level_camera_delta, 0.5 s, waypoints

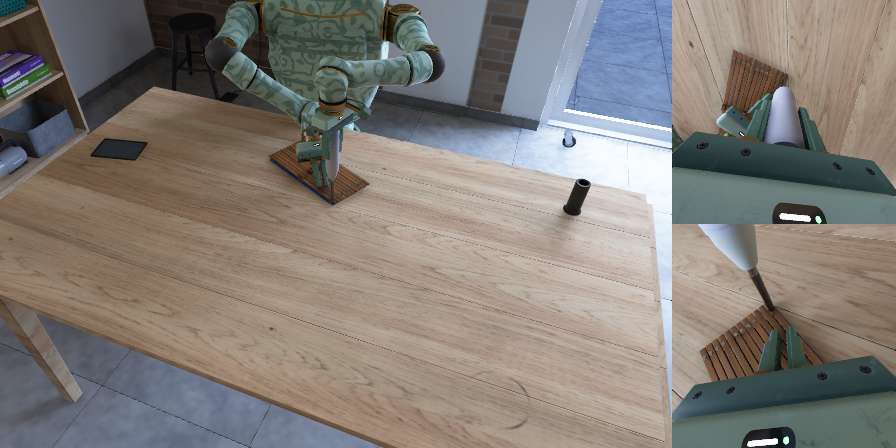R -34 919 1162, 19 64 -75, -97 0 -25, 10. L -5 768 1108, 0 100 0, -61 0 -80, 36. Base. Camera 948, 0 68 73, 100 -1 0

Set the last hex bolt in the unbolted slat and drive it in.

R500500500500500500501 L501503500500501500490 B500500500
